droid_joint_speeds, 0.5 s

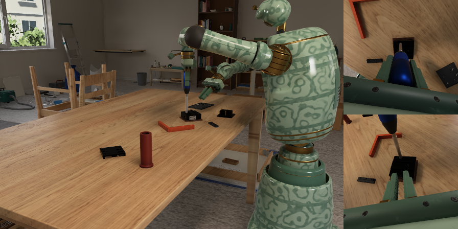R joints 87 41 -89 123 -141 44 18, 489 11 108, 34 73 -59, 91 -42 -1, 12. L joints 123 26 -102 94 -106 103 63, 537 108 192, 1 0 -100, 50 -86 0, 34. Torso joints 210. Base. Camera -92 1522 427, 44 -87 -25, -89 -45 0

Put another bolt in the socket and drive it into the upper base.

[0.00, 0.00, 0.00, 0.00, 0.00, 0.00, 0.00, 0.89, -0.01, 0.01, 0.00, 0.00, 0.00, -0.01, 0.00, 1.00, 0.000, 0.000, 0.000, 0.000]
